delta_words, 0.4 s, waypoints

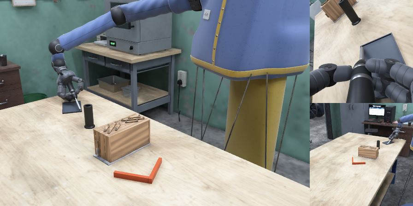R -426 541 1484, 49 47 -74, -81 55 -19, 15, tips 0 -23 159, 15 15 158, -15 14 160. Base. Camera 593, 0 37 93, 100 0 0

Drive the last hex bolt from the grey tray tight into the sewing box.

R right 2 near 2 tipnear 7 ccw 7 tipleft 13 close 15t500511495i500493498m500488491 B500500500
